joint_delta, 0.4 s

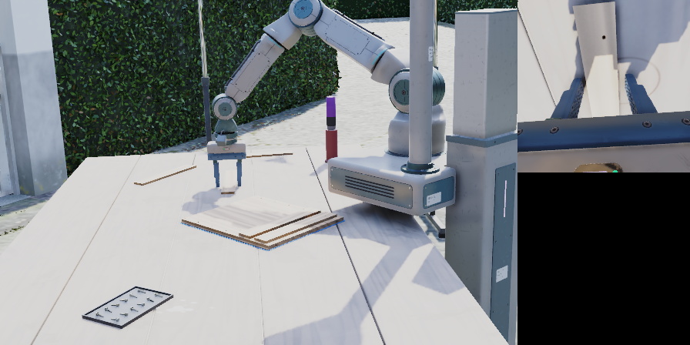R joints -9 55 29 94 -38 40 96, 542 264 12, 0 0 -100, 63 78 0, 52. Torso joints 505. Base. Camera -1156 1461 574, 77 -59 -25, -62 -78 -4

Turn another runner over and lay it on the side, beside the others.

R500500500499501501499475 B500500500
